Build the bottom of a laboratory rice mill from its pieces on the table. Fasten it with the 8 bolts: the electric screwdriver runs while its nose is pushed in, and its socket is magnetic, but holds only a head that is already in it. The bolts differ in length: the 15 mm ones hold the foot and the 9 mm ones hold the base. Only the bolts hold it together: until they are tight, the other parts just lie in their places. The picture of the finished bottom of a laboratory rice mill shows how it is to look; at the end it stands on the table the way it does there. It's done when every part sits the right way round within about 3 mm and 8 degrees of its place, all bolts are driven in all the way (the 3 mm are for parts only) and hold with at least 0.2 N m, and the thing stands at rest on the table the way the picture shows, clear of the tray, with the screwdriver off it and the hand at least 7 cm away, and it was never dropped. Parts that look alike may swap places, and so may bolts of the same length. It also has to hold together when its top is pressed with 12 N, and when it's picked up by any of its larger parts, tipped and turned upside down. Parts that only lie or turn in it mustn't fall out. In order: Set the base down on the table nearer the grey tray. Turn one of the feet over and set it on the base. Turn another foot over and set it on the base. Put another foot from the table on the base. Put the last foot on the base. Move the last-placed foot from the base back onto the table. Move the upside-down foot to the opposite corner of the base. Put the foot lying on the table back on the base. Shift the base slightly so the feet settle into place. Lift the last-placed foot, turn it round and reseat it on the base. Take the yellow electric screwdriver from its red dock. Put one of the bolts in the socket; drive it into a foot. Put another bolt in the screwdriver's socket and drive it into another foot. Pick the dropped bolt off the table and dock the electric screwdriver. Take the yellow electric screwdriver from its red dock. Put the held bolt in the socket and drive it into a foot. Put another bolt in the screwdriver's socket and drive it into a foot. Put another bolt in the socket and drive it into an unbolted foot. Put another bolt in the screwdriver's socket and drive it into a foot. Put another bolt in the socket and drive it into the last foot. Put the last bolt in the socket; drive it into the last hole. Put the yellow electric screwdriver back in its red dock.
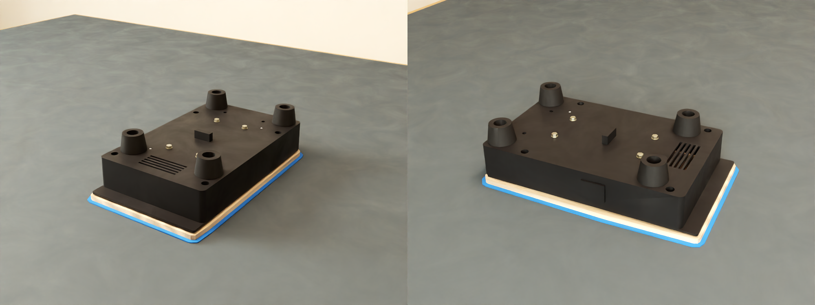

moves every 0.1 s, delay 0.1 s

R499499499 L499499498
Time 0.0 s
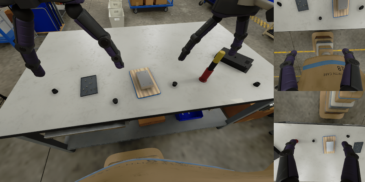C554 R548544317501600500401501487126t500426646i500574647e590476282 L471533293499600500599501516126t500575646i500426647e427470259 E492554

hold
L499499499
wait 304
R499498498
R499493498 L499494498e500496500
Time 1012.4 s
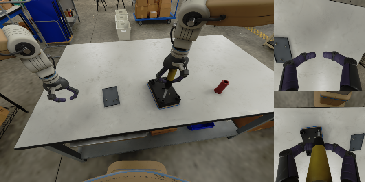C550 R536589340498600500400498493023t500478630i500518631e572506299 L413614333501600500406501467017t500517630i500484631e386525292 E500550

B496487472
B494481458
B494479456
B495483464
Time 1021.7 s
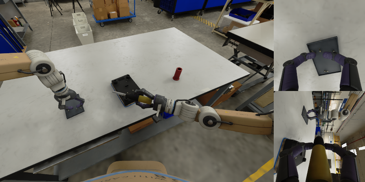C550 R495601328407504537496400502023t500478630i500518630e608574279 L413634334501600500406501467017t500517630i500484631e388537295 E500550

R492502495
R497500498501501502500
R499498499
hold
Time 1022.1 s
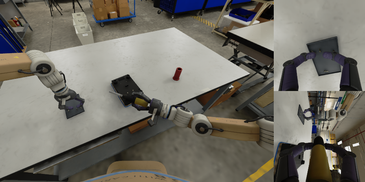C550 R492602327408498540502400499023t500478630i500518630e603581277 L413634334501600500406501467017t500517630i500484631e388537295 E500550

hold
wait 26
L501499499t500499500i500501500
L501501499t500496499i500505498
L500503499t500493496i500511494
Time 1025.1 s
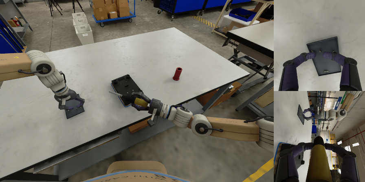C550 R492602327408498540502400499023t500478630i500518630e603581277 L413634334501600500406501467016t500516630i500484630e388537295 E500550

L500506499501499500500t500488493i500518489
L500507499t500487493i500519488
Rt500520486 L501507498t500504504i500494506
L501507498
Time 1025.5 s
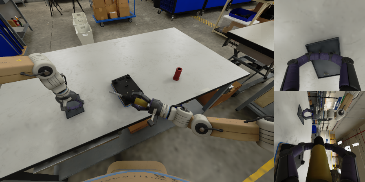C550 R492602327408498540502400499023t500478630i500518630e603581277 L413637334501600501406501466000t500507625i500495625e389538295 E500550

L501505499i500493505
Rt500520487 L500502500
hold
hold
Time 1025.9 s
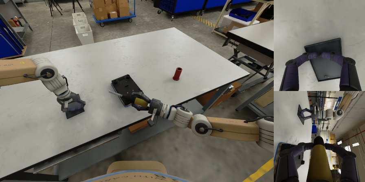C550 R492602327408498540502400499023t500479630i500518630e603581277 L413640334501600501406501466008t500513630i500488631e389540295 E500550

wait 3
L501500498
L501501498
L500501499
L500501499
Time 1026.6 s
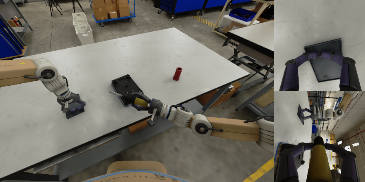C550 R492602327408498540502400499023t500479630i500518630e603581277 L413640334501600501406501466008t500513630i500488631e389541295 E500550

L501501499
L501501499
hold
Lt500499500
Lt500497499i500503499
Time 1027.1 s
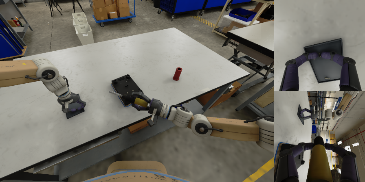C550 R492602327408498540502400499023t500479630i500518630e603581277 L413641334501600501406501466008t500513629i500489630e389541295 E500550

L500501498t500496498i500506497
Lt500496498i500506497
hold
Lt500498500i500503499
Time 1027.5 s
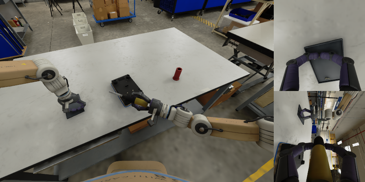C550 R492602327408498540502400499023t500479630i500518630e603581277 L413641334501600501406501466000t500509628i500493628e389541295 E500550

L500500499
Lt500498500i500503500
hold
L500501499i500504499
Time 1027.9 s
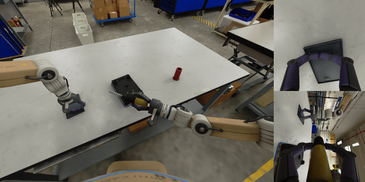C550 R492602327408498540502400499023t500479630i500518630e603581277 L413641334501600501406501466000t500508628i500493628e389541295 E500550

Lt500497499
hold
hold
Li500504498
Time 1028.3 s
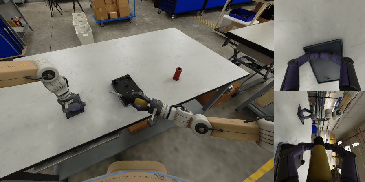C550 R492602327408498540502400499023t500479630i500518630e603581278 L413641334501600501406501466000t500508628i500494628e389541295 E500550

hold
Li500505497
L501500499t500493497i500511494
L501499499t500490495i500516490
L501497499t500490494
L501494499t500489493i500516488
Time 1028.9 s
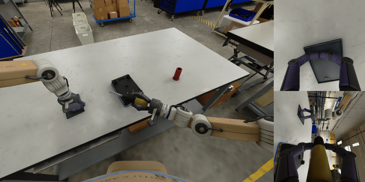C550 R492602327408498540502400499023t500479630i500518630e603581277 L413641334501600501406501466000t500508629i500494629e389541295 E500550

L500490498
L500486498
L501485498i500517487
L501486498
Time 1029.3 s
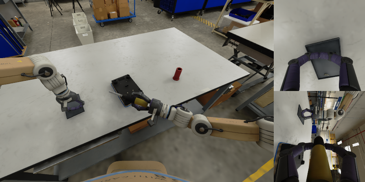C550 R492602327408498540502400499023t500479630i500518630e603581277 L413638334501600501406501466000t500507629i500494629e388539295 E500550

L501490499
L501495499
hold
hold
